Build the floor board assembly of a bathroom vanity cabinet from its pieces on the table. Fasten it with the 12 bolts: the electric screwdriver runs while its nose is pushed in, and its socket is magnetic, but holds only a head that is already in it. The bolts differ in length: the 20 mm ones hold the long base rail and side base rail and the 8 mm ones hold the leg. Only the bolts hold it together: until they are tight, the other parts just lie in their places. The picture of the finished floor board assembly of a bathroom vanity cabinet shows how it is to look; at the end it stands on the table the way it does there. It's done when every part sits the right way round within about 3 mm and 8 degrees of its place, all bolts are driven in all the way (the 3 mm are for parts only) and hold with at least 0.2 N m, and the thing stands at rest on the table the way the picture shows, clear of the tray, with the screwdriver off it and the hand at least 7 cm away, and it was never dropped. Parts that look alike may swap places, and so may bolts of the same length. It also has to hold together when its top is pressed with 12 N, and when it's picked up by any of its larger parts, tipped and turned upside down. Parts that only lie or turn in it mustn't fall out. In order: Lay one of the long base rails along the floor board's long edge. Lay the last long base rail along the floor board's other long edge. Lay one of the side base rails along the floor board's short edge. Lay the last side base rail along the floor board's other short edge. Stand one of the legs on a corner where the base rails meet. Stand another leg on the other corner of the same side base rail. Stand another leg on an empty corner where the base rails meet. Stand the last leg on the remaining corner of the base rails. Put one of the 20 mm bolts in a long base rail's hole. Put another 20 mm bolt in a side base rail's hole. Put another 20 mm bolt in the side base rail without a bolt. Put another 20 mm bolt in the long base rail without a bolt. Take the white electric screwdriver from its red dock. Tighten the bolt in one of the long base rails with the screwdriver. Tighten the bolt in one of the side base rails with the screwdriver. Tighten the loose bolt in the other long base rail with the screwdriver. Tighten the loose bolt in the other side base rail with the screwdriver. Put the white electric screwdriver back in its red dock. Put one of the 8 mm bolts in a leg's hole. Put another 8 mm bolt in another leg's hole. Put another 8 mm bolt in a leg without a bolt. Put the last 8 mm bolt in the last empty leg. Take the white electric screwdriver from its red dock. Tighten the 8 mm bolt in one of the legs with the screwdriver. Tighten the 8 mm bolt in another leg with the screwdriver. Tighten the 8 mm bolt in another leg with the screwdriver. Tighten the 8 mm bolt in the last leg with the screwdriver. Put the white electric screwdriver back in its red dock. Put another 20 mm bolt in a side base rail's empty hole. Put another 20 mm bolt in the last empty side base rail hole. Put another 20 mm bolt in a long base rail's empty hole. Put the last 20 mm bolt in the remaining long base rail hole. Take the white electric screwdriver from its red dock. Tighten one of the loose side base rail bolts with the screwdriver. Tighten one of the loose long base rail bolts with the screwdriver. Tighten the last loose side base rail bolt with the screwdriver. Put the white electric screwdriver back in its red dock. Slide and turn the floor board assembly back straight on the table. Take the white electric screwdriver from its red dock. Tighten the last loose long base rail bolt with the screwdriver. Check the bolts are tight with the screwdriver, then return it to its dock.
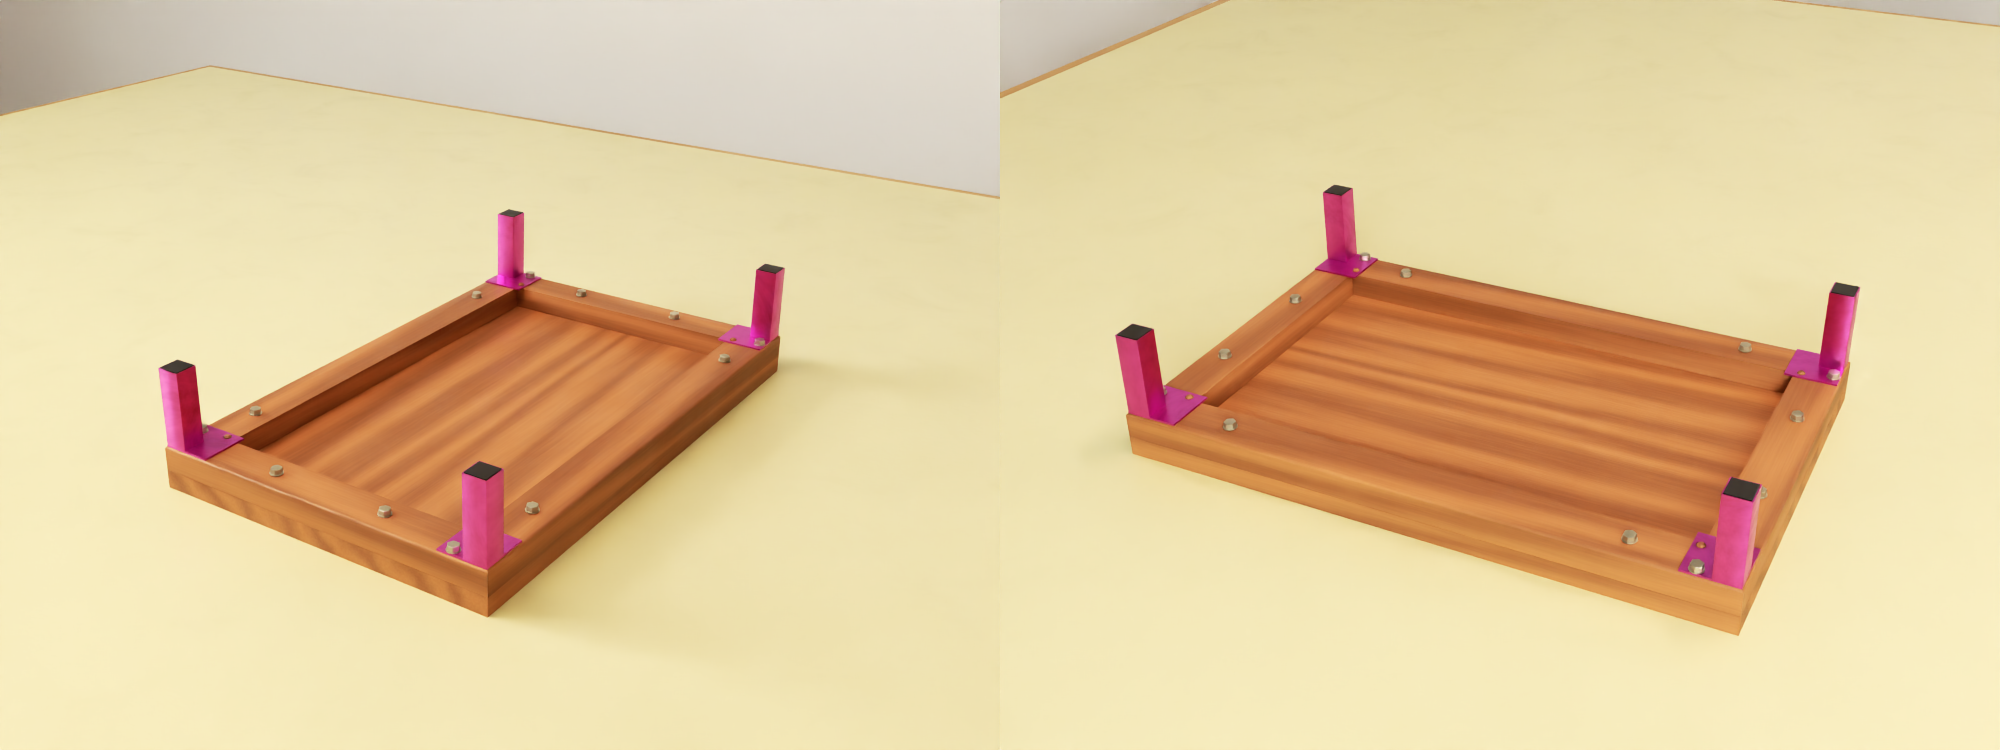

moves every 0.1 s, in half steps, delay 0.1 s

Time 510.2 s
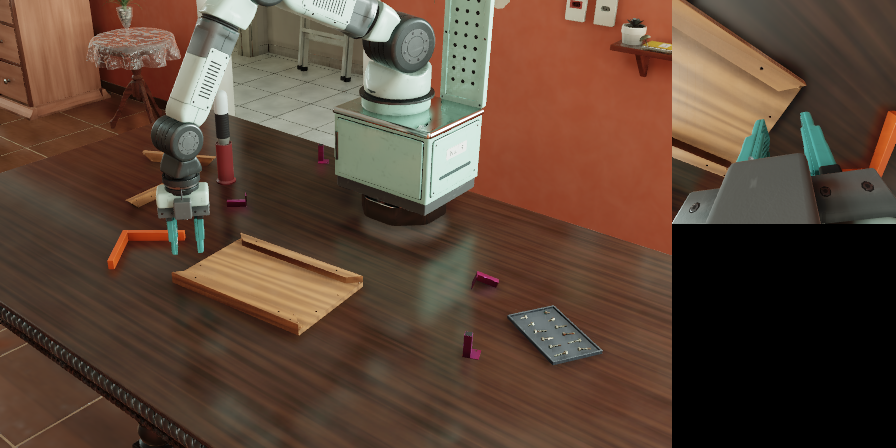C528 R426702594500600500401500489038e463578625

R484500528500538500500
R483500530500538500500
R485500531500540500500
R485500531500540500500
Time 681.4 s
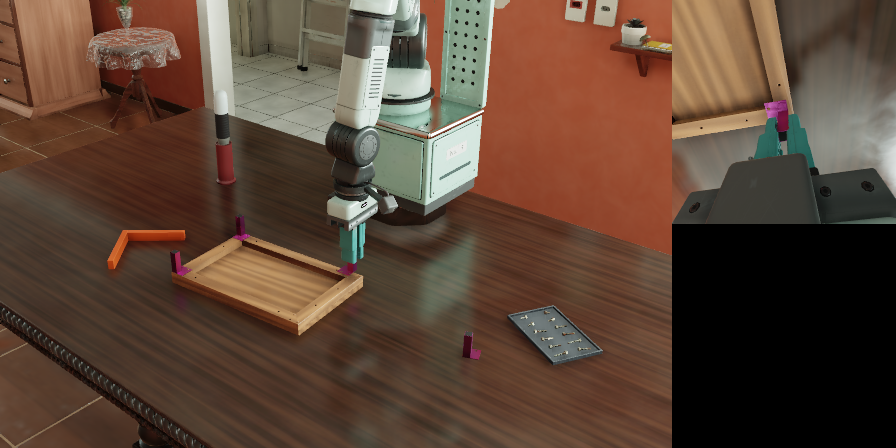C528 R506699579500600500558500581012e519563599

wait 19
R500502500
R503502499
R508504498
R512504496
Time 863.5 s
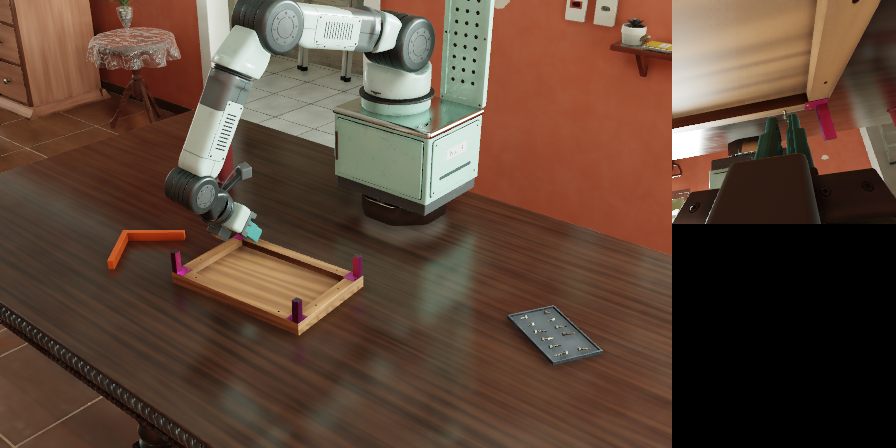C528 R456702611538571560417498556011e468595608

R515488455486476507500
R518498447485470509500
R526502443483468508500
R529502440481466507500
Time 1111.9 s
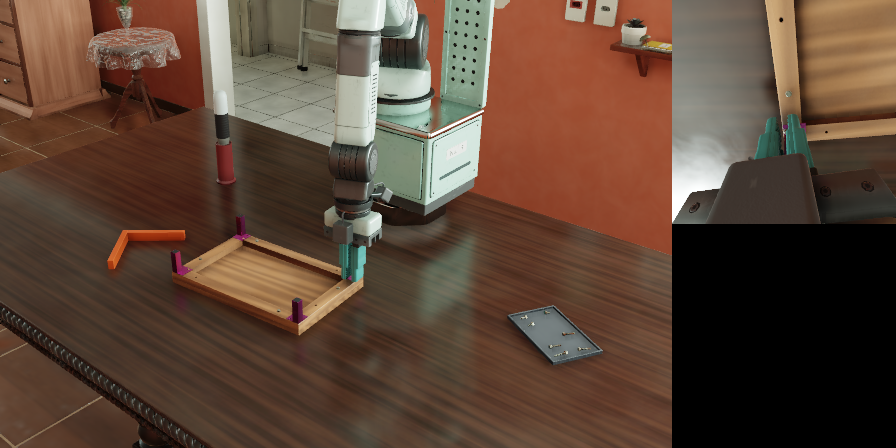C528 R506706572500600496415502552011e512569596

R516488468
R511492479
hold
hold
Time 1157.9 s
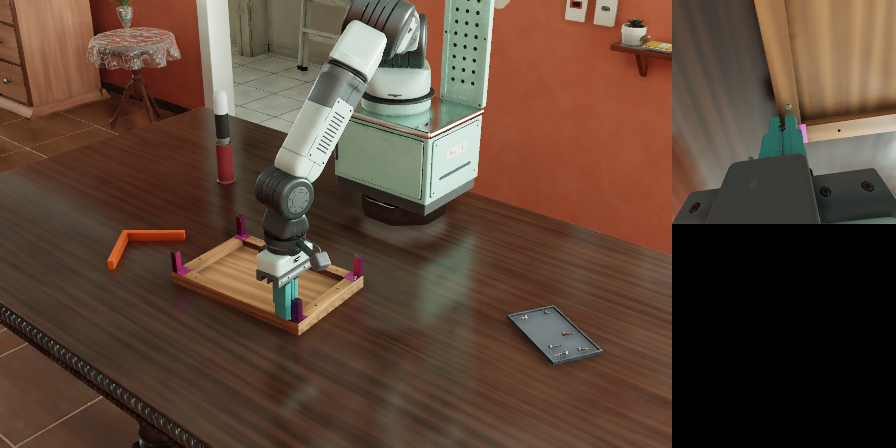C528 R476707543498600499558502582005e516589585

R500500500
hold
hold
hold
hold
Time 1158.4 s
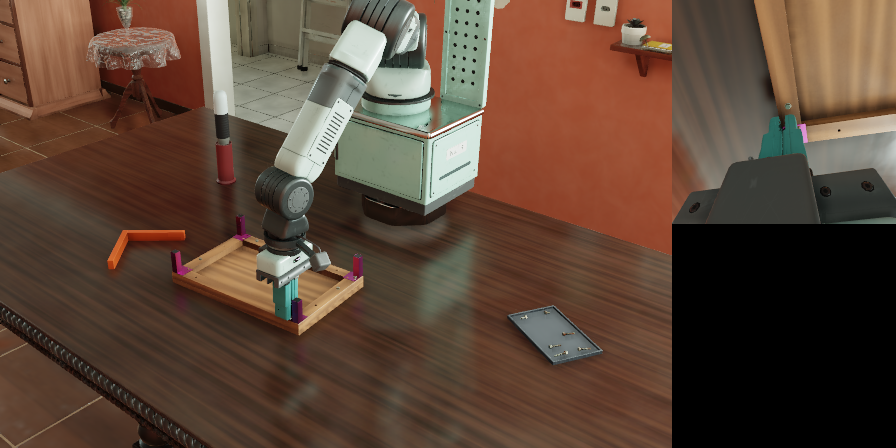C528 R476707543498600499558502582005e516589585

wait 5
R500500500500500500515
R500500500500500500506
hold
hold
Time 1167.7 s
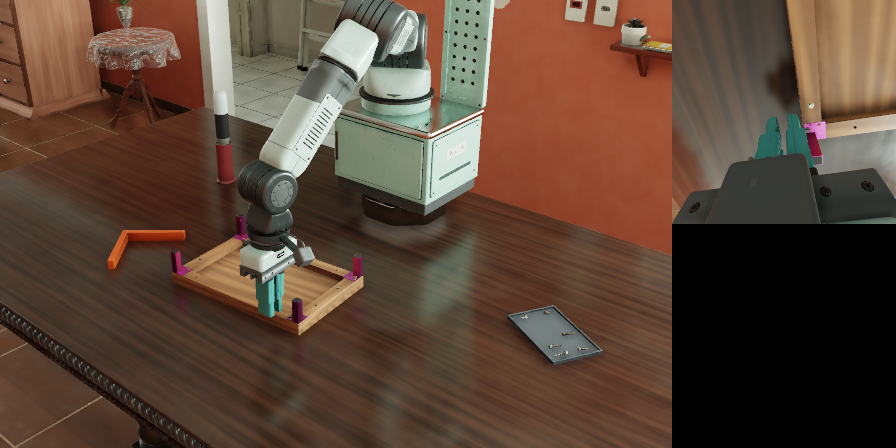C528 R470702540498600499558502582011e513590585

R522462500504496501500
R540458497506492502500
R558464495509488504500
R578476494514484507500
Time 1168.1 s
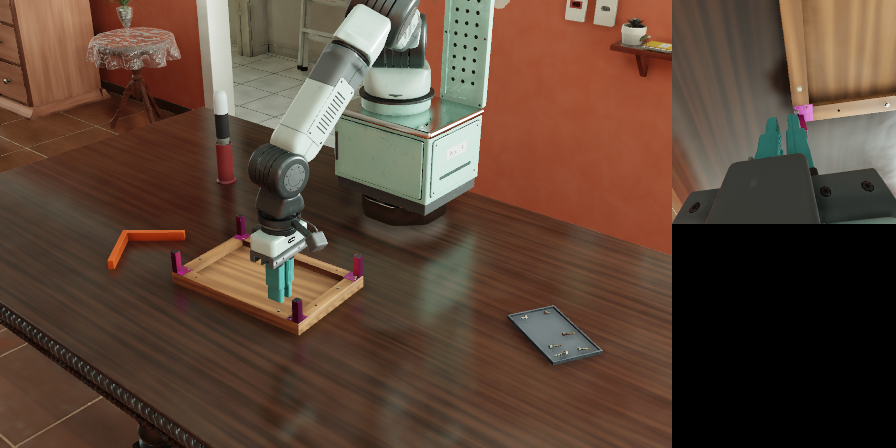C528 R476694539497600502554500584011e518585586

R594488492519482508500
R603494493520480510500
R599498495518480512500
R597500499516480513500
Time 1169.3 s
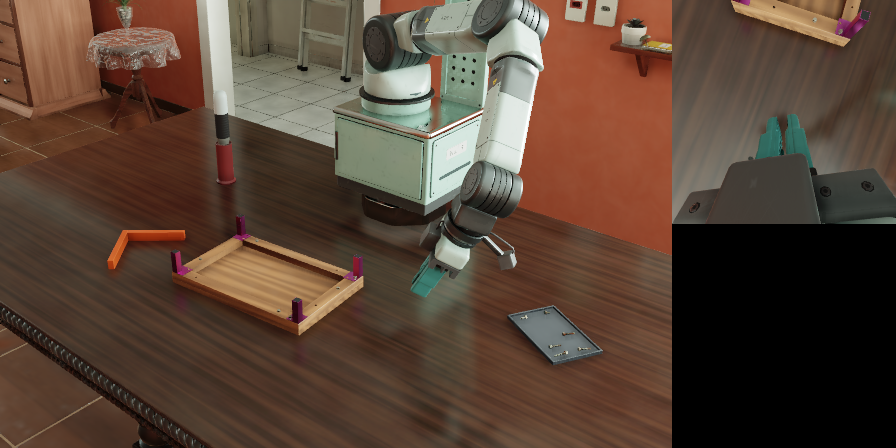C528 R536692540456588520516485598010e572593592

R592504517499474528500
R589504517496474528500
R593510518492474526500
R592514517490474527500
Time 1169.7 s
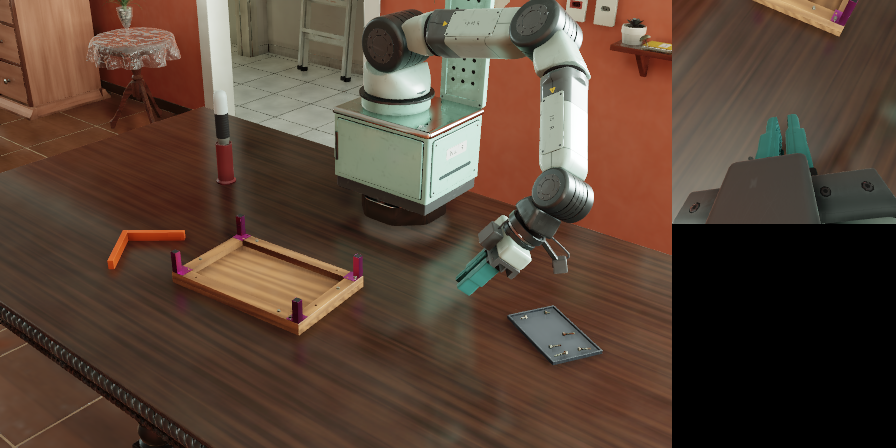C528 R555693544437577509500489599010e591600603

R591518519487474523500
R588522519486474522500
R577526517485476519500
R561536516488482514500
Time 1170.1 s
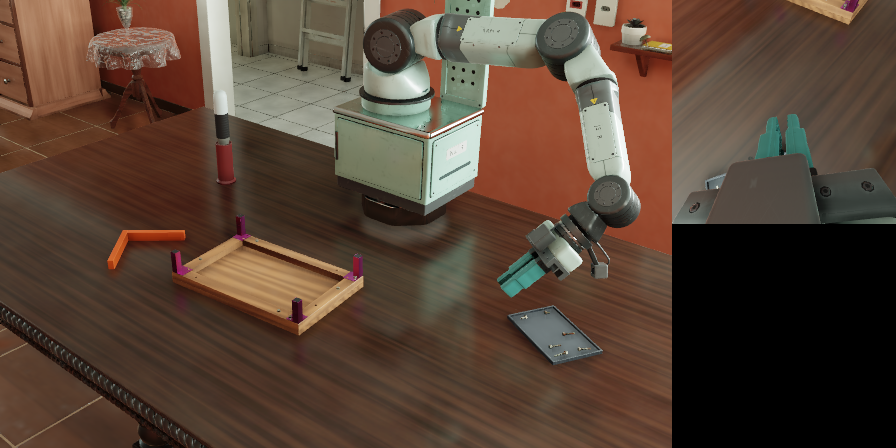C528 R574697548425566490483497599010e606609617

R541538510492488509500
R521536504497492505500
R511530502
R503520499
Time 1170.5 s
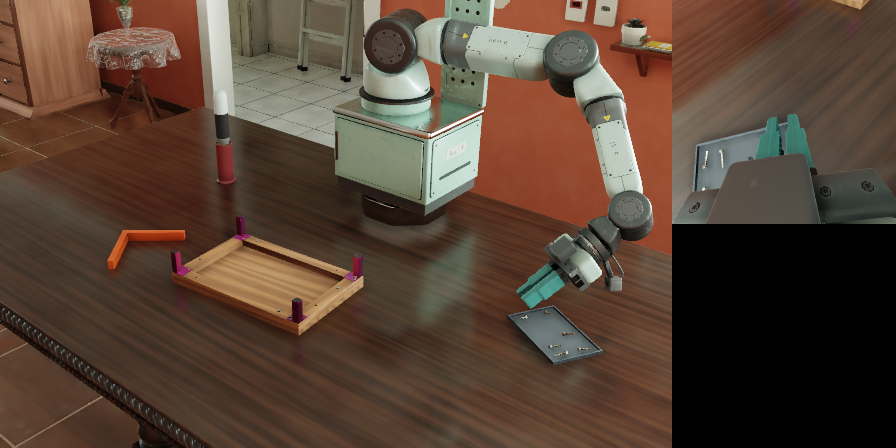C528 R581705549423560480475500597010e611620624

R500512500
hold
hold
hold
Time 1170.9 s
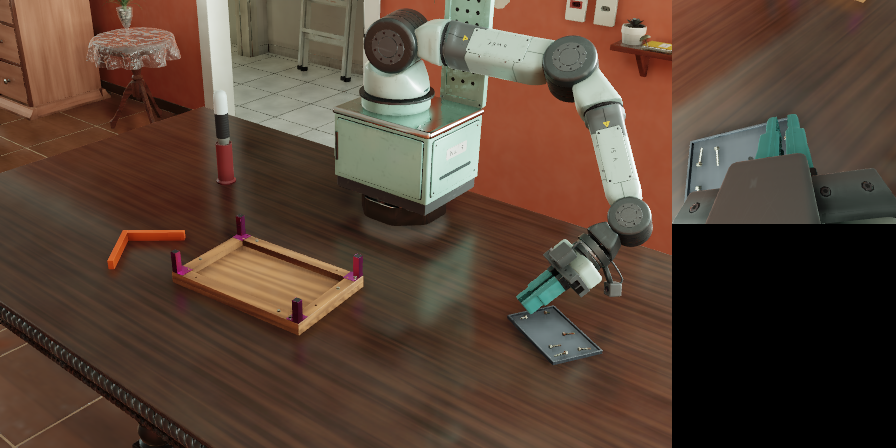C528 R581707549423560480475500597010e611622624

hold
R500500500499500502500
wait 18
R500502500
R501506498
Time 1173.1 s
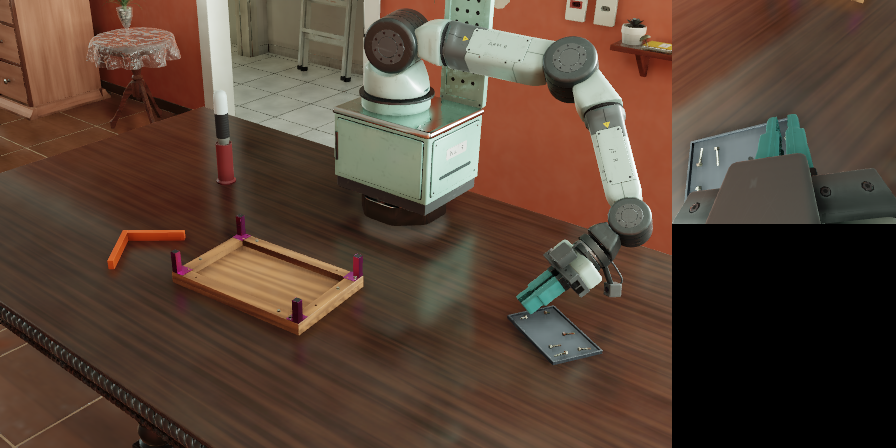C528 R581707549422560480475500597010e611622624

R501512498
R500514500
R500512500
hold
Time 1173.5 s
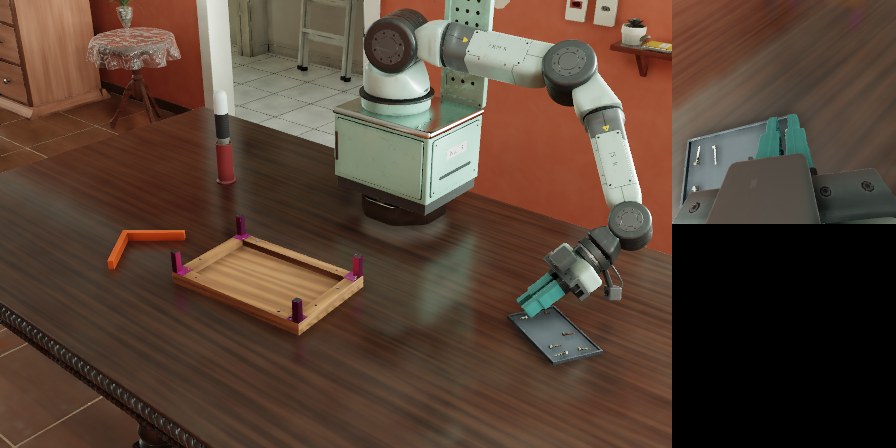C528 R581709549422560480475500597010e610624623

R501502498
hold
R499502497
R499502497
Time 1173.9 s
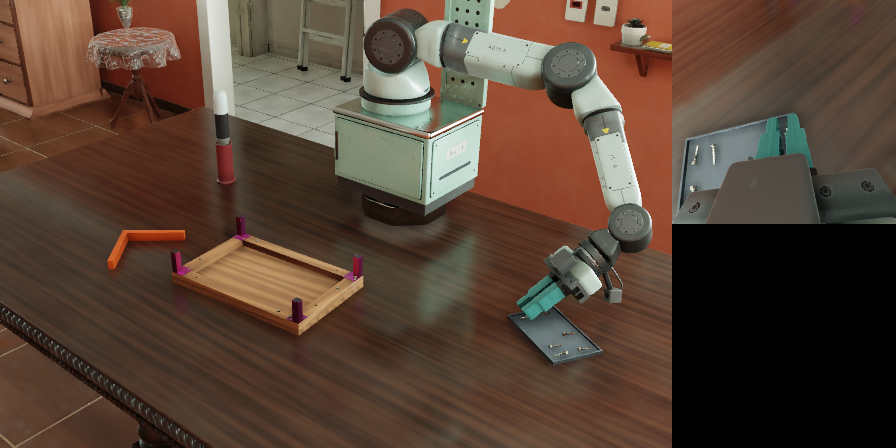C528 R582710549422560480475500597010e610625623

R499502497
R501504498
R501506498
R500506500
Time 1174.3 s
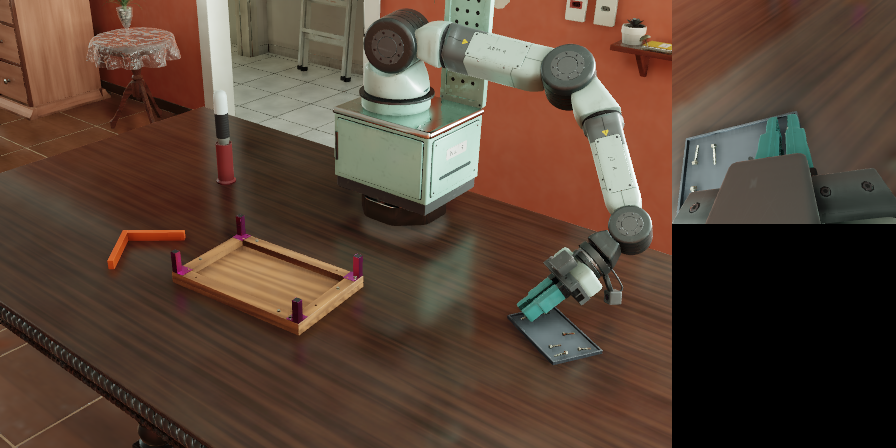C528 R582711548422560480475500597010e610626623

hold
hold
R500500500500500500497
hold
R498500499500500500497
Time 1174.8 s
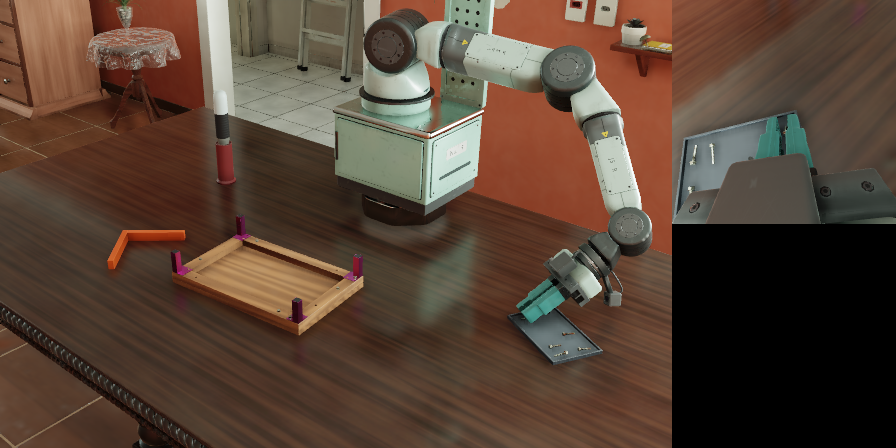C528 R582711548422560480475500597010e610626622

R500500500500500500497
R500500500
hold
hold
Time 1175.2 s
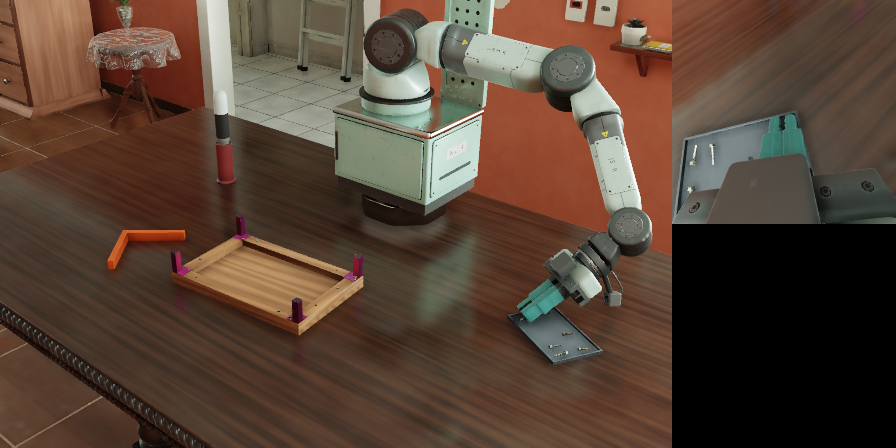C528 R582711548422560480475500597005e610626622

hold
R500500500500500500497
R500500500500500500504
hold
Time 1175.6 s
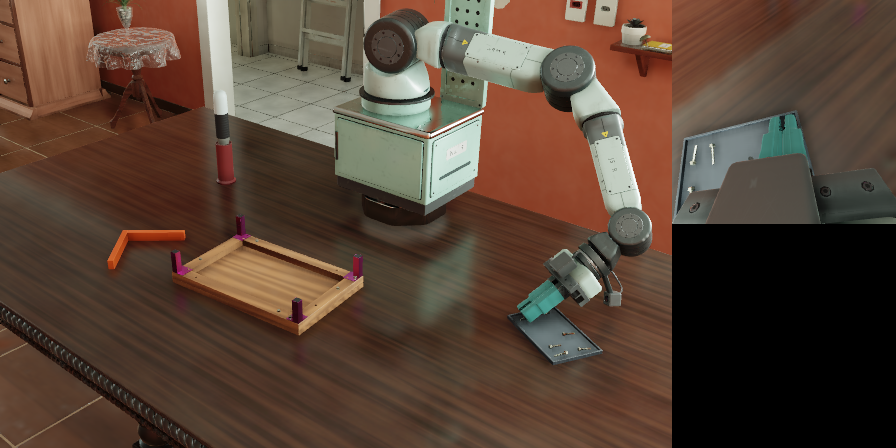C528 R582711548422560480475500597005e610626622

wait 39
R500498500
R500490500
R498482499
R491478499501504496500
R479480499503510492500
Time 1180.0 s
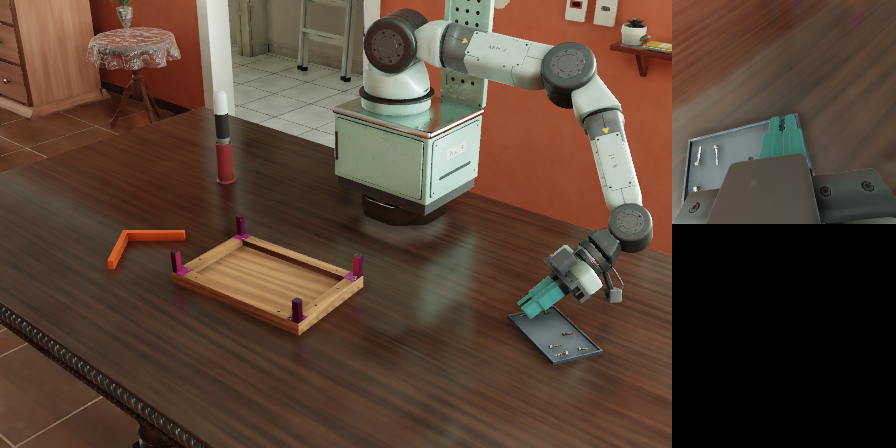C528 R581709548422560480475500597005e610625623

R464486496503516488500e488470478
R450496496505522484500
R439508494503526481500
R435516493504528479500
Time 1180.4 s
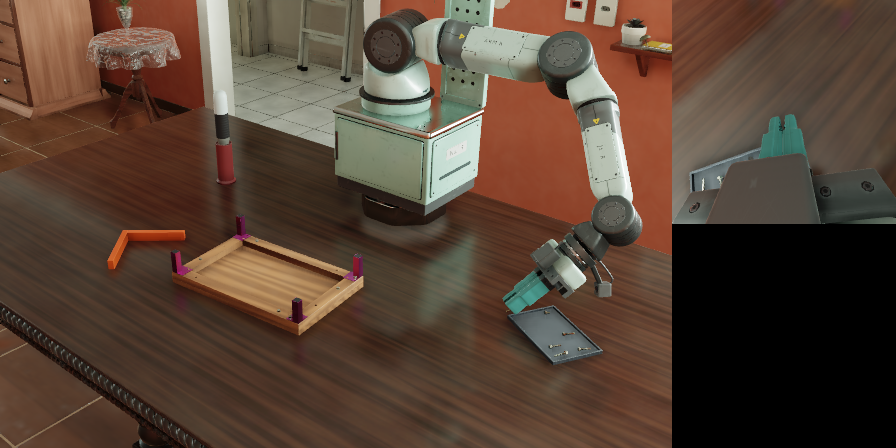C528 R573706548427568491488499599005e607618618

R434514495503530478500
R434510495501530477500
R436506496499530476500
R437502497498530477500
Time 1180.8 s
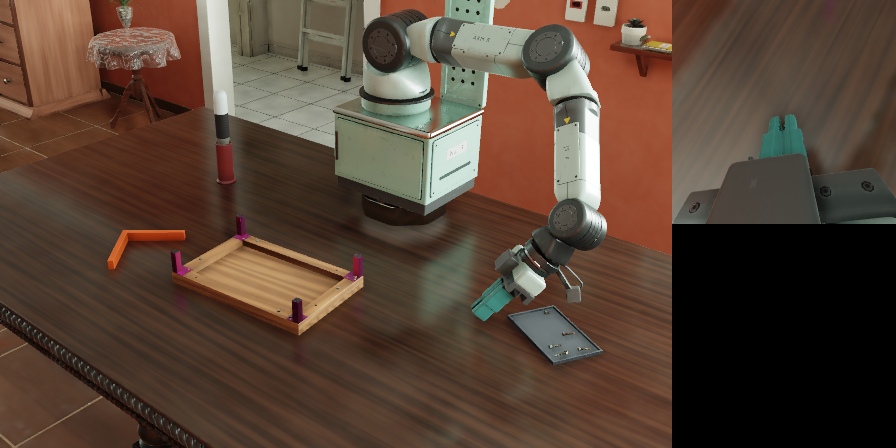C528 R559709546438578506509499600005e598613607

R438498496498530477500
R442498498495530478500
R439498498495532478500
R439496498493532478500
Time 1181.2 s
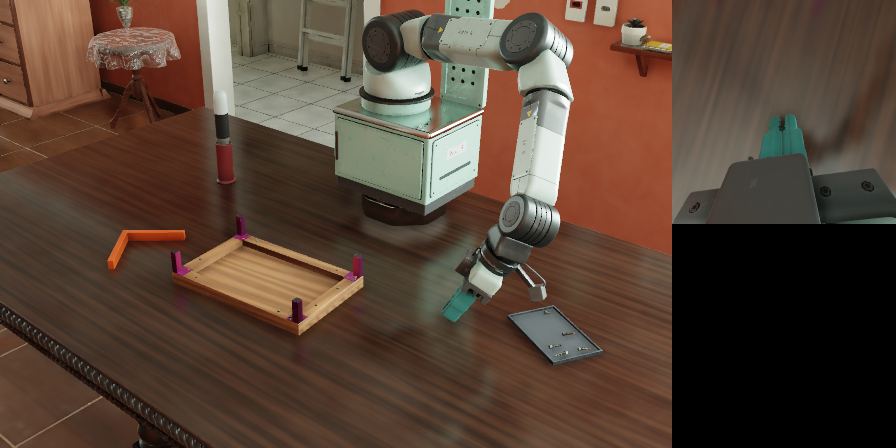C528 R547709546454587516530498595005e586605598

R438496496491532480500
R438494496490532482500
R442494498490532482500
R442494498488532482500
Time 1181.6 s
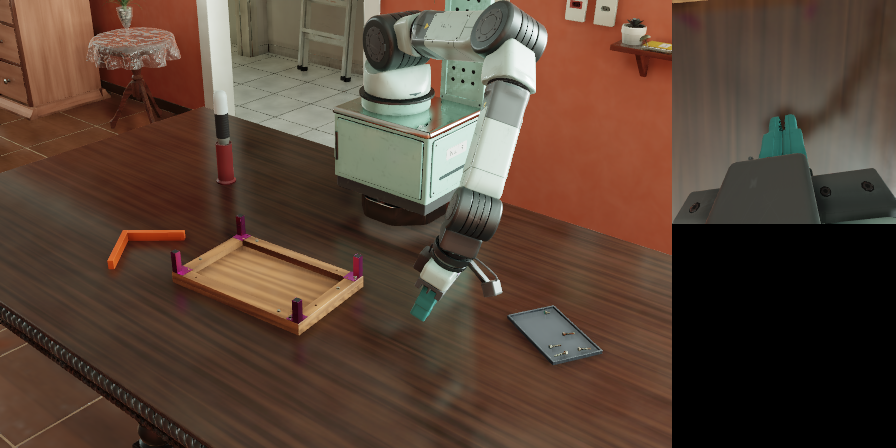C528 R534708545471594519551498586005e572598590

R436494499487534484500
R435492498488532485500
R432488498487532487500
R430488502486532488500
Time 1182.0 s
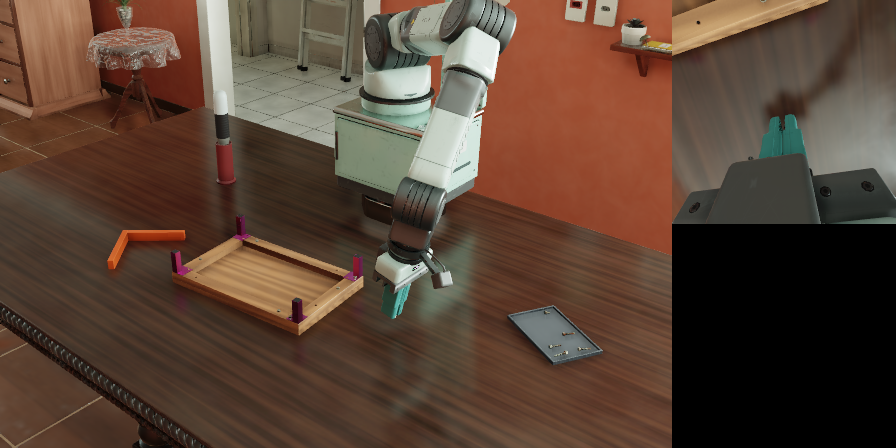C528 R521707545486598516569498572005e558592586

R431490503486534488500
R431492503485534490500
R431490503485534490500
R432490506486532493500
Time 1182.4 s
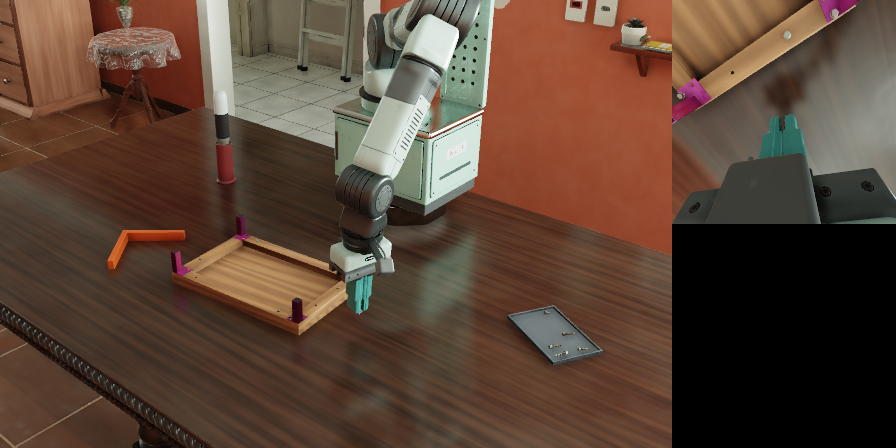C528 R506705545497600507585499553005e542587585

R428488508487532494500
R426488514486534496500
R423490519486536496500
R424490522485534497500
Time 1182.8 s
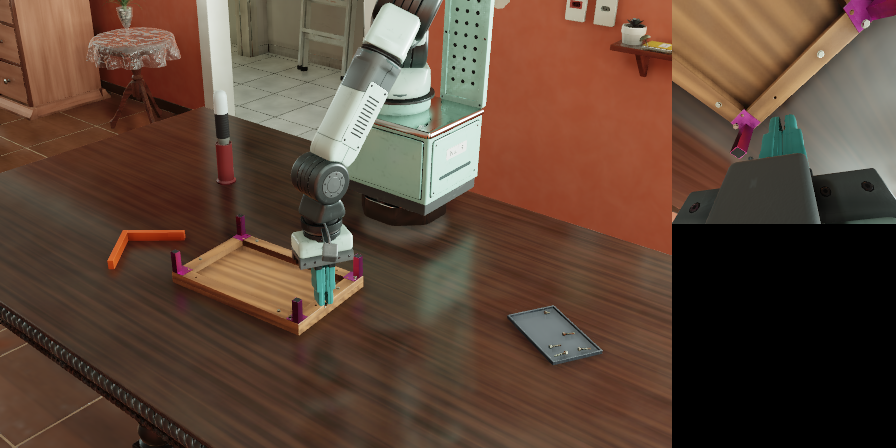C528 R491702548502600497595499532005e529582586

R421490525487534498500
R421488530487536498500
R420488534488536500500
R424488536490534501500
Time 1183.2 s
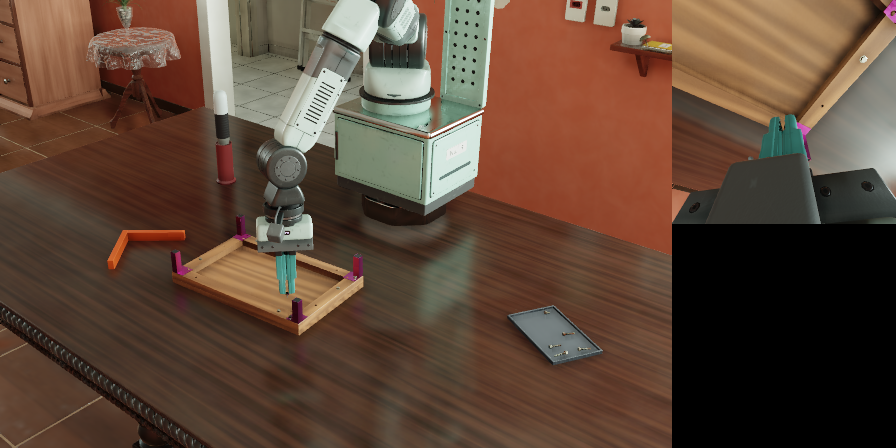C528 R475700554501599487600500506005e515578590

R423490541490534501500
R422490547490536501500e446486527
R425492549491536503500
R428496551492536505500
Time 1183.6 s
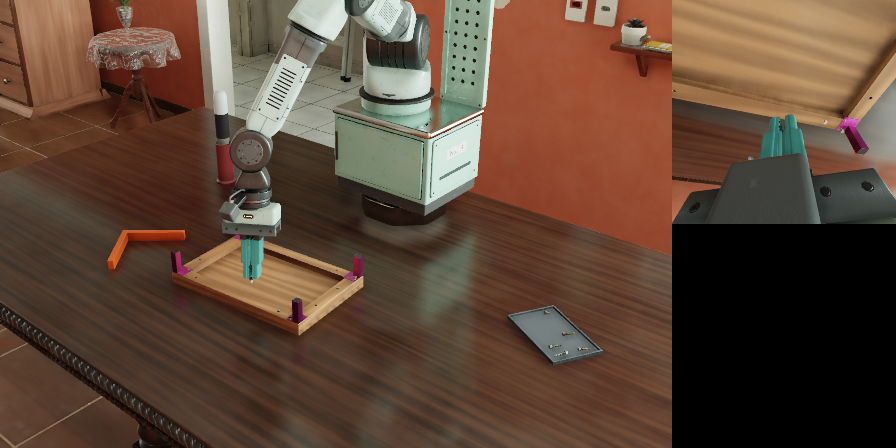C528 R459698562496598480598500481005e503574596

R432500556493536503500
R432504561493538503500
R435508563493536503500
R443514554495532504500
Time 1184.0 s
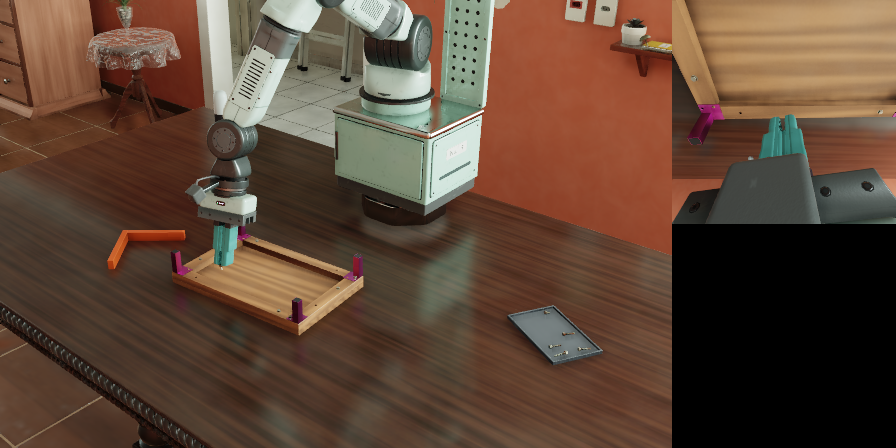C528 R445698574488597477590501456005e492572602

R455520543496526502500
R468524527497516501500
R478524512499508502500
R487522501500504500500
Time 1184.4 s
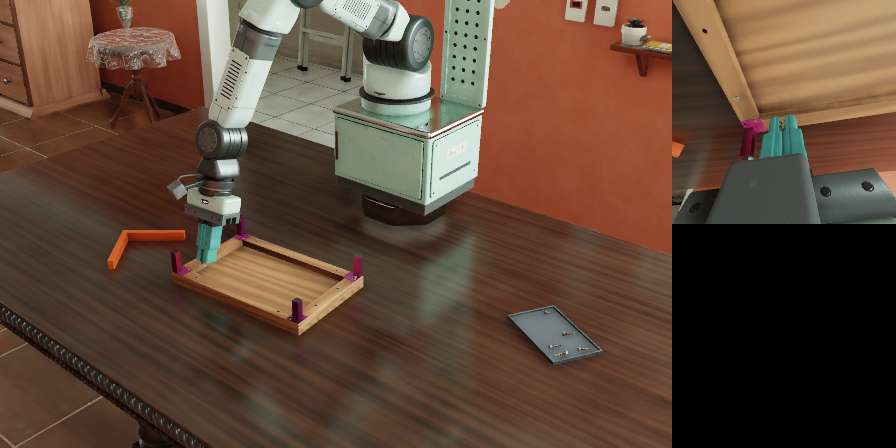C528 R436702582483596477582500442005e482574608

R495518497
R498508496
R499504497
hold
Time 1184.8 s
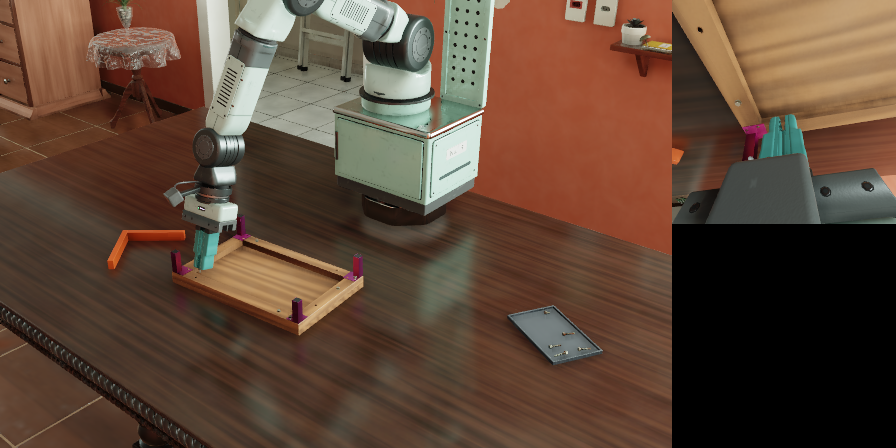C528 R435705582483596477581500441005e480577607

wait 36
R498500499
R496500495
R496502495
R496502495499498502500
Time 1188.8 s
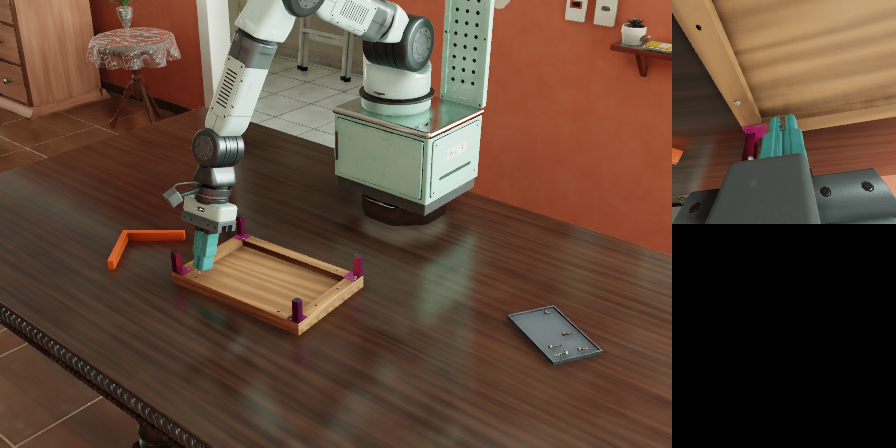C528 R434706581483596477581500441005e480577607

R496502495
R494500494
R494502494
R496502495
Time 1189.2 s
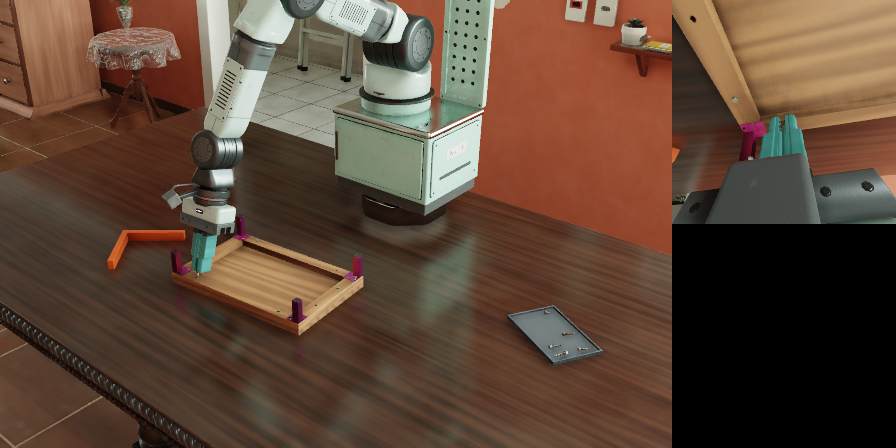C528 R434706580483596476581501442005e480578607

hold
hold
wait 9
R498502499
R498504499
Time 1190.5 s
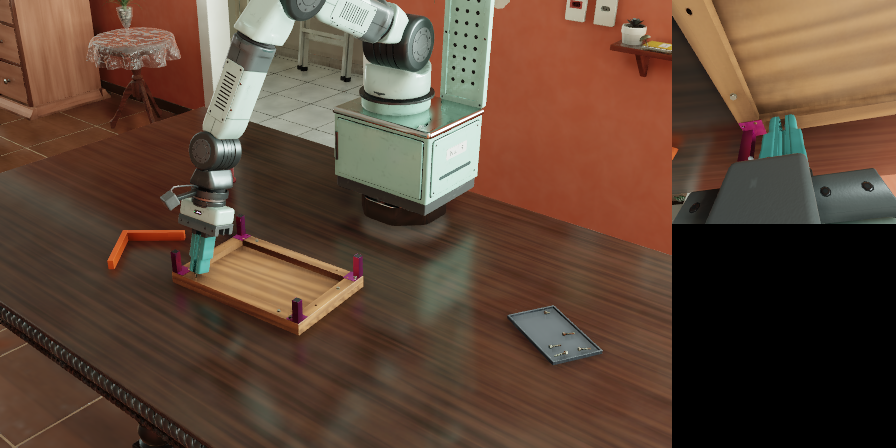C528 R433706580482596476581501442005e480579606

R500504500
R500500500
hold
hold
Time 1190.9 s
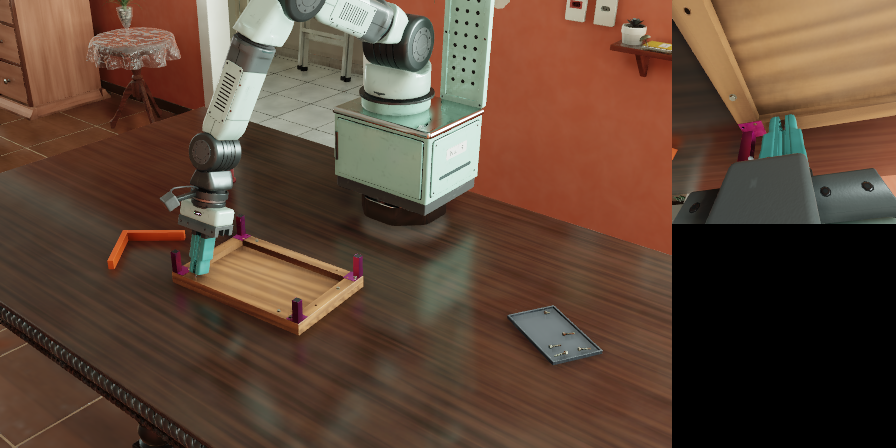C528 R433707580482596476581501442005e479579606

hold
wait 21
R500498500
R500496500501498498500
R500496500502496497500
